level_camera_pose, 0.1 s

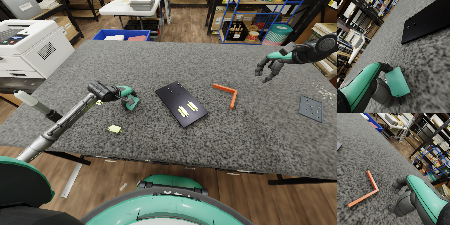R 405 345 415, 0 100 0, -7 0 100, 33, tips 15 23 125, 24 71 125, 6 71 126, -10 40 66, -21 39 59. L -221 494 393, -13 99 5, -34 0 -94, 66, tips 15 -8 124, 24 -92 125, 6 -86 125, -10 -43 56, -22 -41 51. Base. Camera 509, -1 83 55, 100 1 0
R601586354500600500493500600033t500500500i500500500m500500500r500500500l500500500 L445624348487599505466500406066t500500500i500500500m500500500r500500500l500500500 B500500500

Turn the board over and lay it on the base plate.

Rr500501499l500501500 L444623348487599504466499406051t501488500i499511501m500503500
